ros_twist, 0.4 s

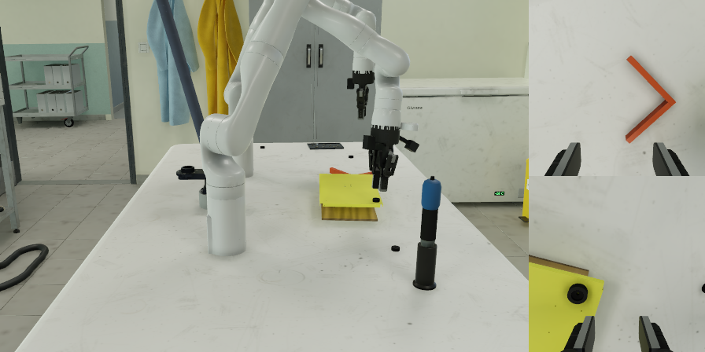R 457 -176 884, -9 -15 -99, 23 -96 13, 37. L 490 345 981, 0 0 -100, -26 -97 0, 58. Camera 166 -1569 1303, -1 96 -28, 100 1 -1

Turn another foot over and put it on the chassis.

right_twist: {linear: {x: 0.008, y: -0.078, z: -0.007}, angular: {x: -0.48, y: -0.04, z: -0.99}}
right_gripper: {position: 0.037}
left_twist: {linear: {x: 0.000, y: 0.000, z: 0.000}, angular: {x: 0.00, y: 0.00, z: 0.00}}
left_gripper: {position: 0.058}
